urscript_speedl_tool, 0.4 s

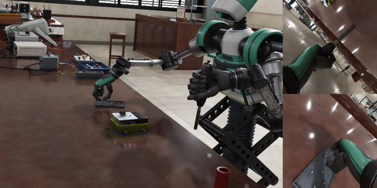R -161 518 1739, -1 100 -6, -94 -3 -35, 1, tips 18 35 106, 19 59 108, 6 43 74, -10 40 66, -21 39 59. L 166 261 1033, -74 11 -66, 64 -17 -75, 0, tips 35 -62 103, 20 -35 70, 5 -34 71, -9 -30 68, -21 -30 68. Base. Camera 540, 2 26 97, 100 -8 0

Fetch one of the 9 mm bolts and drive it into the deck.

speedl(in_tool([0.010, 0.001, 0.010, 0.00, 0.00, -0.03]), a=5) # right
rq_move(252) # right
set_thumb([0.000, 0.000, 0.000]) # right
set_index([0.000, 0.000, 0.000]) # right
set_middle([0.000, 0.000, 0.000]) # right
set_ring([0.000, 0.000, 0.000]) # right
set_little([0.000, 0.000, 0.000]) # right
speedl(in_tool([0.000, 0.000, 0.000, 0.00, 0.00, 0.00]), a=5) # left
rq_move(255) # left
set_thumb([0.000, 0.000, 0.000]) # left
set_index([0.000, 0.000, 0.000]) # left
set_middle([0.003, 0.000, 0.000]) # left
set_ring([0.000, 0.000, 0.000]) # left
set_little([0.000, 0.000, 0.000]) # left
set_base([0.000, 0.000, 0.000])
